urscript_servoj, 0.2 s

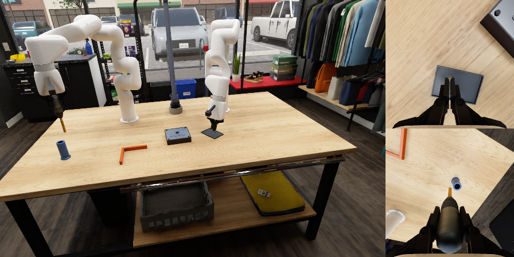R joints -23 -1 -9 107 0 74 -55, 462 -583 296, 1 -1 -100, 39 -92 1, 36. L joints 31 -2 -6 157 40 11 -58, 414 181 59, 20 -23 -95, -71 -70 2, 2. Camera 1522 -112 629, -88 14 -45, 17 98 -4
servoj([-0.4018, -0.0190, -0.1551, 1.8672, -0.0034, 1.2854, -0.9578]) # right
rq_move(152) # right
servoj([0.5480, -0.0273, -0.1083, 2.7406, 0.6946, 0.1866, -1.0115]) # left
rq_move(249) # left

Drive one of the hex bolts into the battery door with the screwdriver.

servoj([-0.3572, -0.1032, -0.1144, 1.9528, -0.0141, 1.2882, -1.0054]) # right
rq_move(255) # right
servoj([0.5852, -0.0278, -0.1288, 2.7222, 1.1784, 0.2006, -1.5681]) # left
rq_move(255) # left
